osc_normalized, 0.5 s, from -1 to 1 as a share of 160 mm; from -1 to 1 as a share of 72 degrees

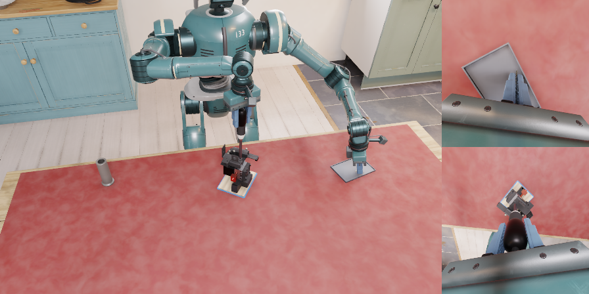R 444 0 298, 0 0 -100, 34 -94 0, 34. L 485 473 17, 11 24 -97, 91 -41 0, 3. Base. Camera 1342 -214 1029, -73 12 -68, 17 99 -1

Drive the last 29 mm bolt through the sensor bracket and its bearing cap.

[0.000, 0.000, -0.005, 0.000, 0.000, 0.000, 1.00, 0.000, 0.000, 0.000, 0.000, 0.000, 0.000, 0.90, 0.000, 0.000, 0.000]
